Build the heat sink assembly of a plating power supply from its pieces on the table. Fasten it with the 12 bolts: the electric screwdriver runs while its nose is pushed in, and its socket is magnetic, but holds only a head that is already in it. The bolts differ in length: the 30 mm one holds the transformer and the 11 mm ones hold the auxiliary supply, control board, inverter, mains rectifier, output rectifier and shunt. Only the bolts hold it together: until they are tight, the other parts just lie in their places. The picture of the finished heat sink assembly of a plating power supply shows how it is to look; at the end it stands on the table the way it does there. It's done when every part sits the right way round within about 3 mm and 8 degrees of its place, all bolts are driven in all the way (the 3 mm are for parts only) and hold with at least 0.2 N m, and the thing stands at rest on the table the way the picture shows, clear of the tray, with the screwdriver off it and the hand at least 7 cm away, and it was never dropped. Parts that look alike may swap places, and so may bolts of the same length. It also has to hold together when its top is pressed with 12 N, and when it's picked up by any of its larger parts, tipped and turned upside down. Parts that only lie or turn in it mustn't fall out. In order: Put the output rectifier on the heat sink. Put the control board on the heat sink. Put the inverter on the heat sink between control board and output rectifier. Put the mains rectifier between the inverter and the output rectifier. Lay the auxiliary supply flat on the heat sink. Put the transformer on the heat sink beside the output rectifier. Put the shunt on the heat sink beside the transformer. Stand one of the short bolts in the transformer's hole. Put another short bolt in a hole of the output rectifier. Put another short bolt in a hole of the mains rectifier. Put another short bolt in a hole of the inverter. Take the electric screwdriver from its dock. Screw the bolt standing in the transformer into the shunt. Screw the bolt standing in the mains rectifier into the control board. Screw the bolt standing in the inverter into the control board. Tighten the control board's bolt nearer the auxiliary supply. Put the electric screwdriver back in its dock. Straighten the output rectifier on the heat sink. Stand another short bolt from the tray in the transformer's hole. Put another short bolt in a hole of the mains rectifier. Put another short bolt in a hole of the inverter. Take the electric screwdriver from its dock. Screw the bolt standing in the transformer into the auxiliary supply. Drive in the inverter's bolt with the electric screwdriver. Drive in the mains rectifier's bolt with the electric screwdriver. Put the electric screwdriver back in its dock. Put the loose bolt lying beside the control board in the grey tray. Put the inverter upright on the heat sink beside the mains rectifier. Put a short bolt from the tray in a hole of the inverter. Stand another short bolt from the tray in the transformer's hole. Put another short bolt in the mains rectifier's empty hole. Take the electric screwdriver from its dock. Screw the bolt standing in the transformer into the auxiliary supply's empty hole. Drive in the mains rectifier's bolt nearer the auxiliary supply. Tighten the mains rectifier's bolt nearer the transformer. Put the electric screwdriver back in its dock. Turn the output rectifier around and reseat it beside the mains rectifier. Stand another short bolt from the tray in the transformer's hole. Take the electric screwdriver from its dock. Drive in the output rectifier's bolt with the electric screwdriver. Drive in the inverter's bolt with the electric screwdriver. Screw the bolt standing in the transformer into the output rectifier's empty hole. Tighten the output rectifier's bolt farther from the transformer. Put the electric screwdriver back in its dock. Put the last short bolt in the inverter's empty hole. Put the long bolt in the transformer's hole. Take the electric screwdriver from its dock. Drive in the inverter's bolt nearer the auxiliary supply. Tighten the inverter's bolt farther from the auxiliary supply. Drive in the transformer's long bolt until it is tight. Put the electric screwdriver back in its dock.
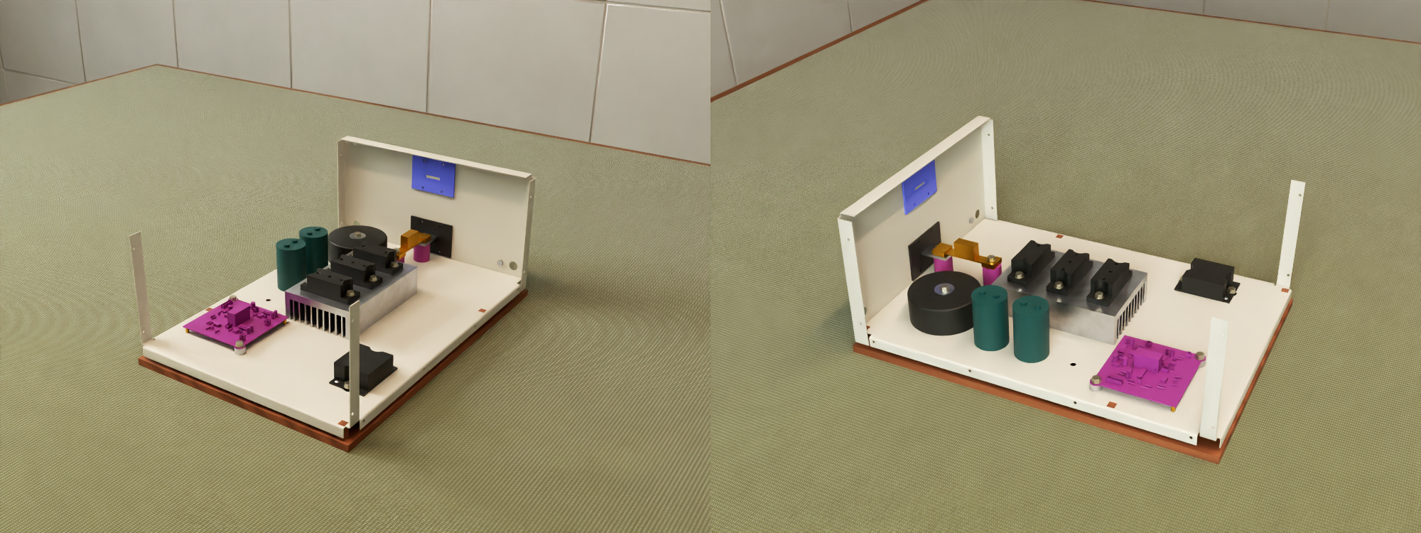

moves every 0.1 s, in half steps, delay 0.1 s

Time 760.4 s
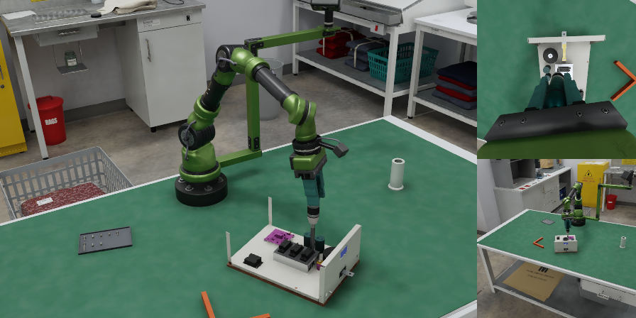C527 R542674535516598492456500410031e493604605

R498506501
R498508501
hold
R499508502
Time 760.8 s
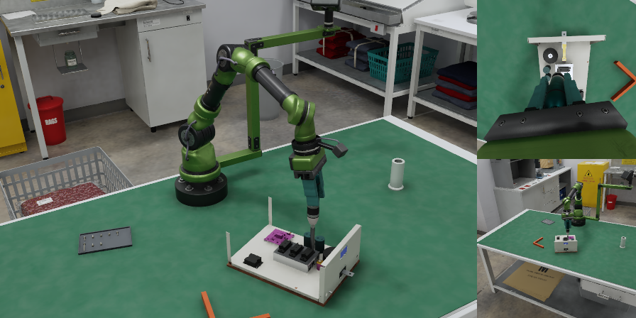C527 R542674535516598492456500410031e494604606

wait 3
R499504502
R499502502
hold
hold
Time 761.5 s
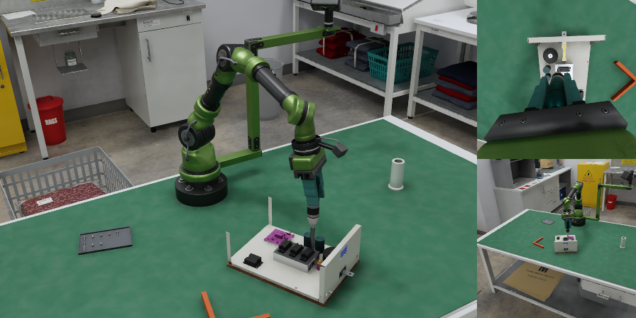C527 R542674535516598492456500410031e493604606

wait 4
R498506501
R498508499
R498508499
R498508499
hold
hold
hold
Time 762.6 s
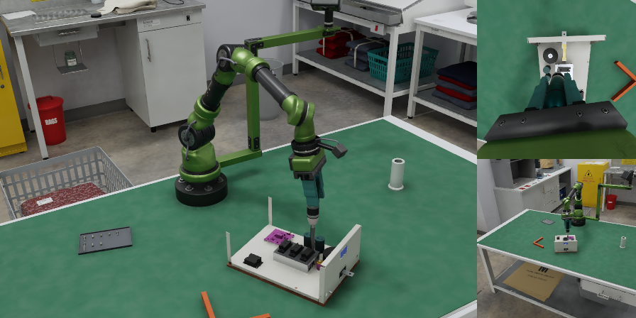C527 R542675535516598492456500410031e493604605

hold
R498504501
R498500501
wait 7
R498502499
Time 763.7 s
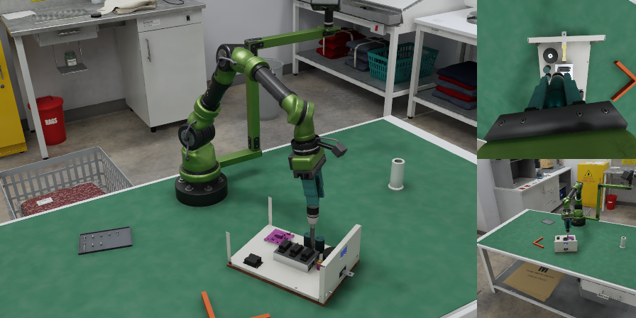C527 R542674535517598492456500410031e493604606

R498498499
R496494499
R498488499
R498480499
